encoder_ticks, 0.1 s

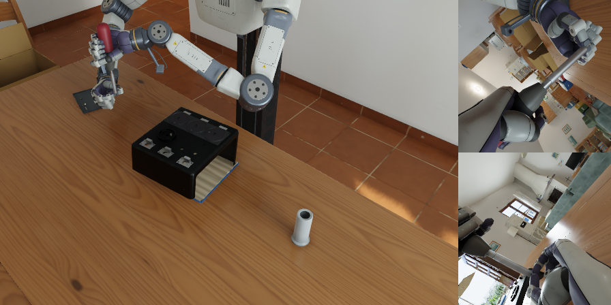R joints 40 44 -76 87 -146 -33 -65, 543 -54 920, -8 98 17, 100 8 0, 0, tips 17 39 106, 19 51 108, 7 45 64, -10 43 57, -22 42 52. L joints 46 19 -56 113 10 -47 -59, 601 -67 1067, 99 -8 -6, 9 97 21, 0, tips 36 -60 105, 20 -34 73, 6 -35 74, -9 -28 70, -20 -27 69. Torso joints 704. Base. Camera 1078 919 1611, -55 -50 -66, -67 74 0
2504,2548,1180,3034,384,1673,1312,0,17,39,106,19,51,108,7,45,64,-10,43,57,-22,42,52,2566,2266,1407,3331,2164,1516,1376,0,36,-60,105,20,-34,73,6,-35,74,-9,-28,70,-20,-27,69,704,0,0,2048

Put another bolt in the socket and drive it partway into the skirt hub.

2503,2549,1181,3038,385,1675,1310,0,17,41,105,20,46,104,7,45,65,-10,43,58,-21,41,53,2565,2271,1409,3334,2165,1517,1376,0,33,-71,98,21,-44,57,6,-43,51,-10,-41,47,-22,-41,48,704,0,0,2048
